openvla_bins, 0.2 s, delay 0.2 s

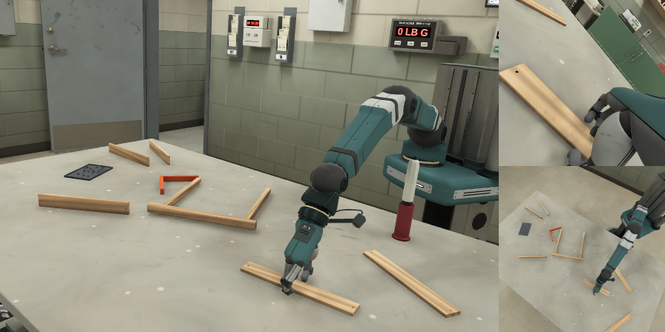R 97 253 905, -11 94 33, -56 21 -80, 29, tips 16 16 107, 16 78 107, 6 43 74. Base. Camera 501, 6 -95 -29

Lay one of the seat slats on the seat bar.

128 129 128 128 128 128 79 128 128 128 128 128 128 128 128 128 128 128 128
